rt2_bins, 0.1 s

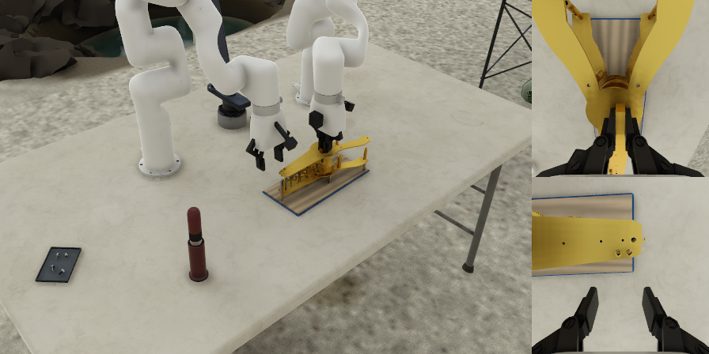R 358 -144 106, 12 0 -99, 0 -100 0, 60. L 433 1 136, 0 5 -100, 100 5 0, 11. Camera 1324 -1012 1020, -60 53 -60, 65 76 2

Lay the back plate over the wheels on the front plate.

0 128 128 128 128 128 128 85 128 127 127 129 129 128 255
